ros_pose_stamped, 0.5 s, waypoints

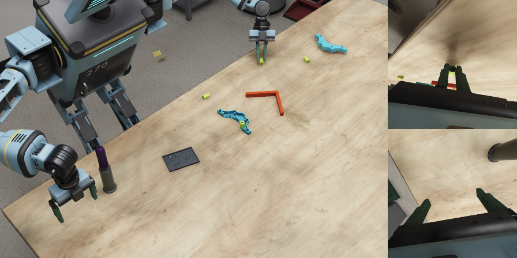R 521 -429 103, 0 0 -100, 0 100 0, 110. L 360 608 25, 39 -42 -82, 73 68 0, 17. Base. Camera 1402 -717 1251, -53 47 -70, 69 73 -4
right_pose: {position: {x: 0.5210, y: -0.4290, z: 0.1035}, orientation: {x: 0.000, y: -1.000, z: 0.000, w: 0.000}}
right_gripper: {position: 0.1100}
left_pose: {position: {x: 0.3603, y: 0.6083, z: 0.0246}, orientation: {x: 0.382, y: 0.874, z: -0.119, w: 0.277}}
left_gripper: {position: 0.0167}
base: {forward: 0.0000, left: 0.0000, turn_left: 0.000}

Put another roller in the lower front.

right_pose: {position: {x: 0.5209, y: -0.4289, z: 0.1037}, orientation: {x: 0.000, y: -1.000, z: -0.001, w: 0.000}}
left_pose: {position: {x: 0.3745, y: 0.5845, z: 0.0570}, orientation: {x: 0.304, y: 0.926, z: -0.086, w: 0.204}}
left_gripper: {position: 0.0004}
